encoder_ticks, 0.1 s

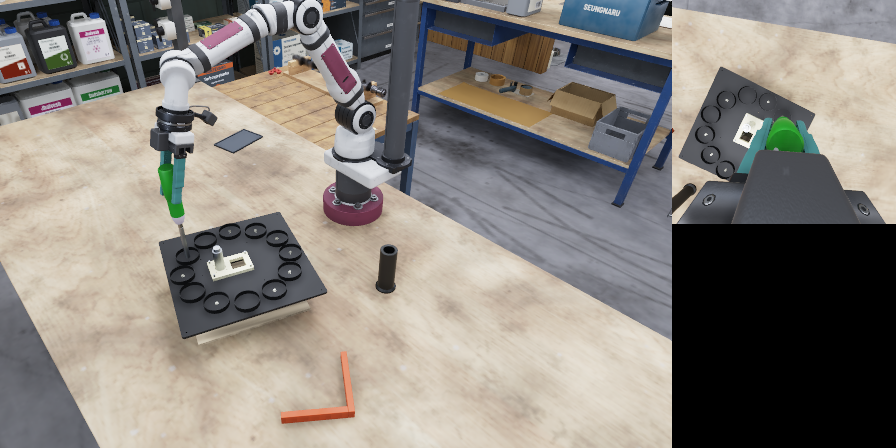R joints 5 25 83 -15 66 -27, 495 -28 260, 28 3 -96, 6 -100 -1, 34. Camera 798 796 810, -54 -58 -61, -74 67 1
2100,2327,2995,1879,2795,1740,34

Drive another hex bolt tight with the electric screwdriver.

2100,2325,2987,1875,2806,1737,24
